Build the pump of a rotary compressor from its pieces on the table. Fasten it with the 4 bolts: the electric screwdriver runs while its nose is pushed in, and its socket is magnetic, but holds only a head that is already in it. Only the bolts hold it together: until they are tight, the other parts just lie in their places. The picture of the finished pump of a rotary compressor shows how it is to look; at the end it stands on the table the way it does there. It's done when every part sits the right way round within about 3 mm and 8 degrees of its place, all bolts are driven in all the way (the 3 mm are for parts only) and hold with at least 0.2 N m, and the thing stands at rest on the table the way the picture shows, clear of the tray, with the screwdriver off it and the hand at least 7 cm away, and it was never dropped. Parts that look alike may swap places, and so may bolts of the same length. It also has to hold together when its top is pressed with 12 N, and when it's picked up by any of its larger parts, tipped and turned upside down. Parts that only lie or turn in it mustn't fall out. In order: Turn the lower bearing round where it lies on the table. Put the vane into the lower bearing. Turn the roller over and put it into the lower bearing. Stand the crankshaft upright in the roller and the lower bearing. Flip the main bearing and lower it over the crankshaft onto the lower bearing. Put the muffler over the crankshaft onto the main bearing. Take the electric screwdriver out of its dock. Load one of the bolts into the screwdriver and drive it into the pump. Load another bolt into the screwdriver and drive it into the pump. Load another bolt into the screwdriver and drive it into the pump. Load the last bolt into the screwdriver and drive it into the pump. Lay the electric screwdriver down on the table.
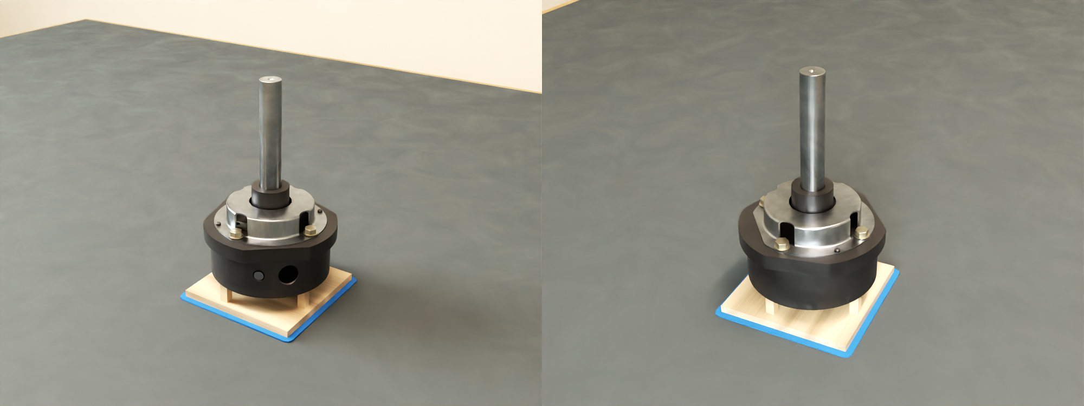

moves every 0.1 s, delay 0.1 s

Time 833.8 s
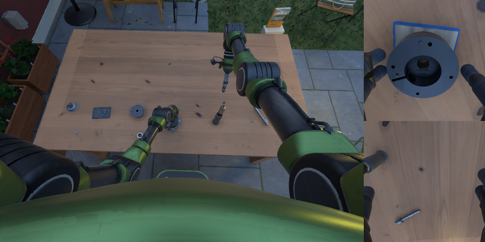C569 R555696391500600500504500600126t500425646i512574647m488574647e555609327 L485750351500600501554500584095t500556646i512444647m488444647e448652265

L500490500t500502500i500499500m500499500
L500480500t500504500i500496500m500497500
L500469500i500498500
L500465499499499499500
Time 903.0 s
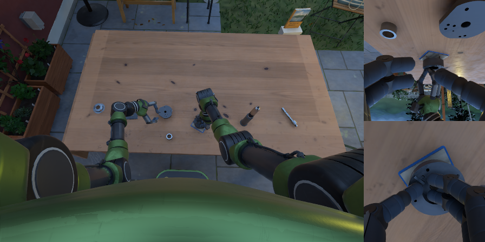C569 R534742340485599502446491584006t500489643i512513646m488511645e551643281 L471727347567573489522495597022t500520629i512481630m488482631e447650260

R501500497t500484503i500506500m500507501
R501496497t500484503i500505500
R501490497t500482502i500508500m500508500
R500480498t500481501i500510500m500510500
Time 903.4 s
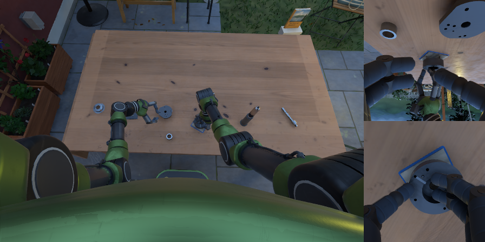C569 R534742340486599502446491584025t500475646i512517646m488517647e551643281 L471728347567573489522495597022t500520629i512481630m488482631e447650260

R500473499t500497499
R500473498t500501499i500509500m500509500
R501479498
R501488498t500502500
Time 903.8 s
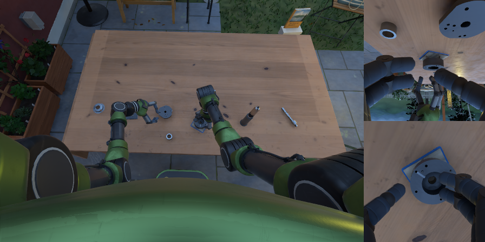C569 R530734334485599502446491584043t500467646i512528646m488527646e548646271 L466728341567573489521495598022t500520629i512481630m488482631e443651254

hold
hold
hold
hold
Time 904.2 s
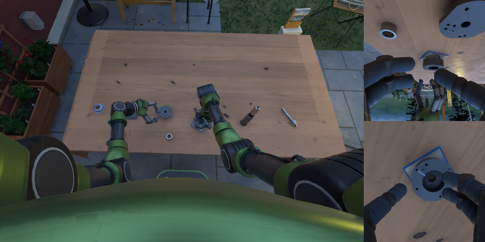C569 R534732340485599502447491584044t500469646i512530646m488530646e553646275 L471727347567573489522495597022t500520629i512481630m488482631e447650260

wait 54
L501500498
L503501497501502502500
L506503494502503505500t500502500i500498500m500498500
L510506489503507509500
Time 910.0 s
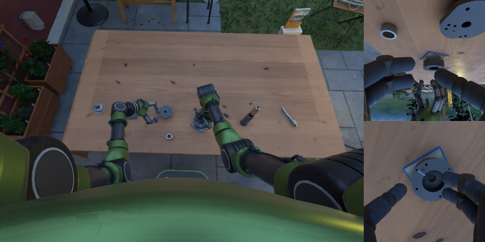C569 R534732340485599502447491584044t500469646i512530646m488530646e553646275 L471728346566575489523494597022t500520629i512481630m488481631e447650259

L514509483505510513500t500504500i500496500m500495500
L519513478507514518500
L522515474509517522500t500504500i500495500m500495500
L524517470511519525500t500504500i500495500m500496500
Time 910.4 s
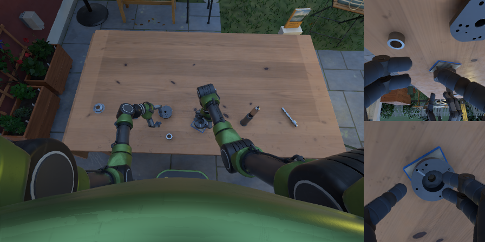C569 R534732340485599502447491584044t500469646i512530646m488530646e553646275 L477733340548586486538493592031t500524629i512477630m488476631e449651252

L523518468512521526500t500505500i500495500m500496500
L521518468513521525500i500496500m500496500
L518517471513521523500t500503500i500497500
L515514475511518519500
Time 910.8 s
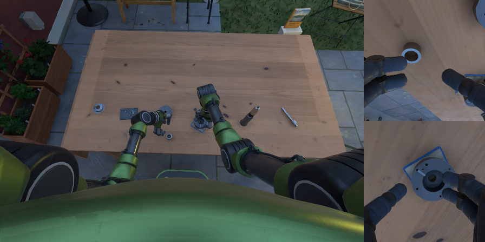C569 R534732340485599502447491584044t500469646i512530646m488530646e552646275 L483739331521597490558496581040t500529629i512472630m488472631e449651245

L511511481510515515500
L508508486507511511500
L505505491505508507500
hold
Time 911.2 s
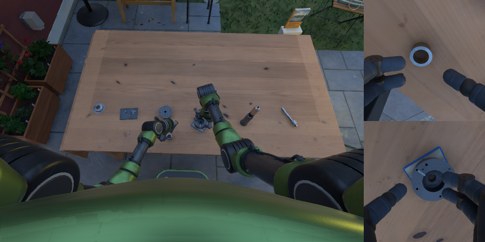C569 R534732340485599502447491584044t500469646i512530646m488530646e552646275 L486743325502600499572499569042t500530629i512471631m488471631e446650239

hold
hold
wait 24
L500501499
L500504499
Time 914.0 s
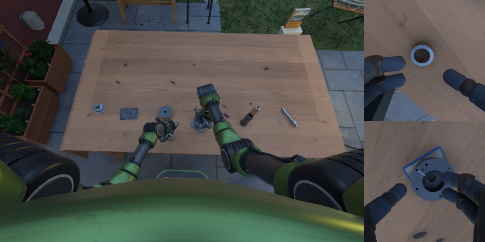C569 R534732340485599502447491584044t500469646i512530646m488530646e552646275 L486743324501600500573499568042t500530629i512471631m488471631e446650239

L500509498
L499515498
L499519498501499501500
L499521498
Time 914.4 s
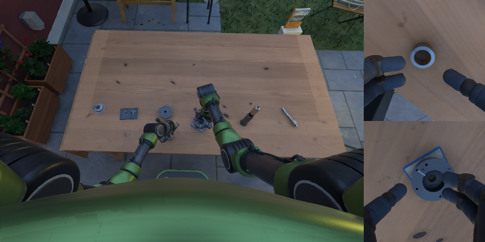C569 R534732340485599502447491584044t500469646i512530646m488530646e552646275 L486747324501600500573499568042t500530629i512471631m488471631e446650241

L499519498
L499515498
L499511498
L500507499
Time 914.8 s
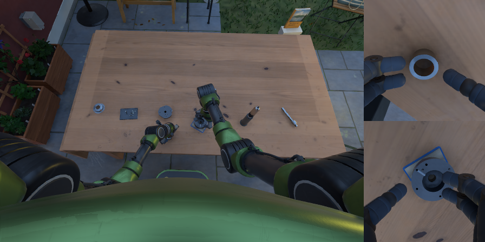C569 R534732340485599502447491584044t500469646i512530646m488530646e552646275 L486753323500600500573500569042t500530629i512471631m488471631e447650243

hold
hold
hold
hold
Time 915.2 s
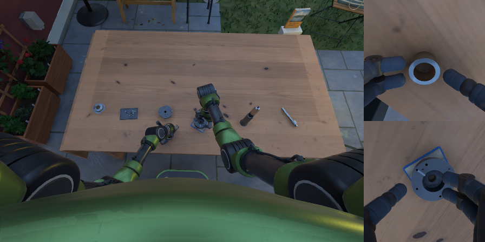C569 R534732340485599502447491584044t500469646i512530646m488530646e552646275 L486754323500600501573500569042t500530629i512471631m488471631e447650244

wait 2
Lt500495500i500505500m500505500
hold
Lt500495500i500505500m500505500
Lt500495500i500505500m500505500
Lt500495500i500505500m500505500
Lt500501500i500505500m500505500
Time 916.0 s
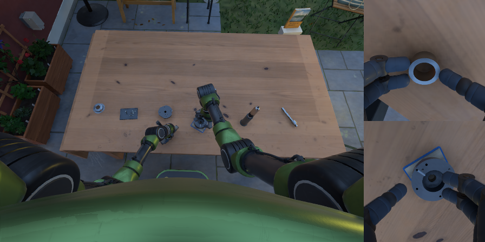C569 R534732340485599502447491584044t500469646i512530646m488530646e552646275 L486754323500600501573500569030t500524630i512477631m488477631e447650244

Lt500499500i500501500m500501500
Lt500495497i500503498m500503498
Lt500489495i500505497m500505497
Lt500488493i500507496m500507496
Lt500490495m500508496
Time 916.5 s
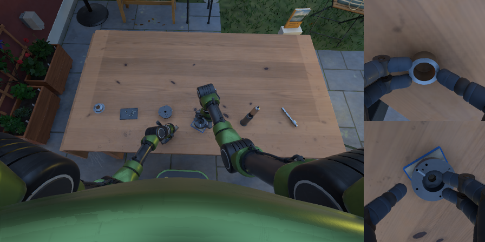C569 R534732340485599502447491584044t500469646i512530646m488530646e552646275 L486754324500600501573499569024t500520627i512478630m488479630e447650244

Lt500493497i500508497m500508497
Lt500492497
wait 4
Rt500499500m500501500
Rt500491502i500509502m500509502
Rt500476503i500521503m500521503
Rt500467502i500535502m500535502
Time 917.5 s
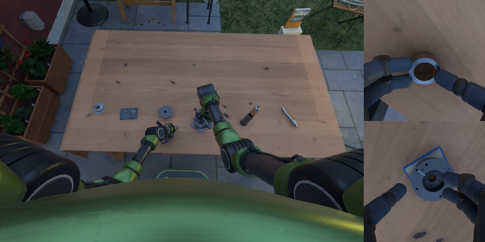C569 R534732340485599502447491584053t500464647i512534648m488534648e552646275 L486754324500600501573499569024t500520627i512479630m488479631e447650244

Rt500469499i500534499m500534499
Rt500478497
Rt500487497i500512497m500512497
Rt500494498
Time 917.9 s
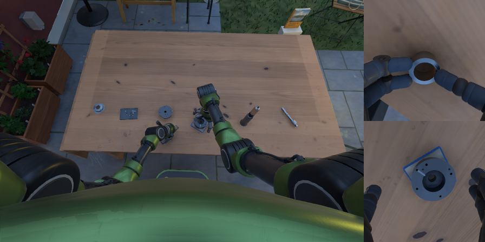C569 R534732340485599502447491584125t500429647i512570648m488570648e552646275 L486754324500600501573499569024t500520627i512479630m488479631e447650244

hold
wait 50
R499500499500500502500 L500500499
R498501499501500504500 L500498499
R494501499502500508500t500501500i500499500m500499500 L500495499499500499500
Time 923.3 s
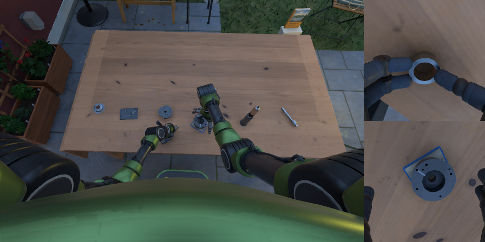C569 R534732340484599502447490584126t500425646i512574647m488574647e553646275 L486754324500600501573499569024t500520627i512479630m488479631e447650244

R490501498503499513500t500505502i500496501m500496501 L500491499499499498500
R485499497504499519500t500509503i500493502m500493502 L499486500497498496500
R480496495505498524500t500512504i500492503m500492503 L497481500494496492500
R475492495505498528500t500506502i500495502m500495502 L495478500491494487500
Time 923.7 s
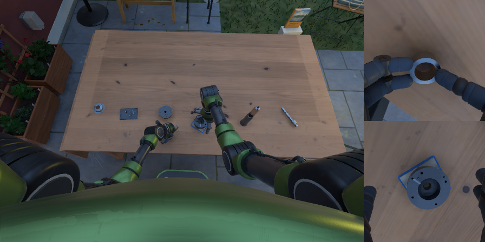C569 R527733334472596504448481583124t500429647i512570648m488570648e550647267 L481753318502600499572499570024t500520628i512479630m488480631e443651237

R472488492505498529500t500506501i500495501m500495501 L493477501488492481500
R469484492505499529500t500501500i500499500m500499500 L491475502487490475500
R468482490505499529500t500503500i500498500m500498500 L490473505487489470500t500491495
R466481490504499529500t500499499i500500499m500500499 L490470506487489466500
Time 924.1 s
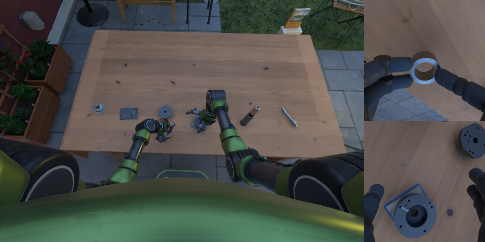C569 R521729338443582508455461580109t500438649i512564650m488564650e557648267 L484744324522597488565494576024t500520628i512479630m488480631e448650242

R466480489504498529500t500502500i500498500m500498500 L489469507488489464500t500490495
R465478488504498529500t500500499i500500499m500500499 L489467507489490463500
R463477486503498530500t500503500i500498500m500498500 L489465506490490463500
R461475485504498531500t500500499i500500499m500500499 L489463505490490463500
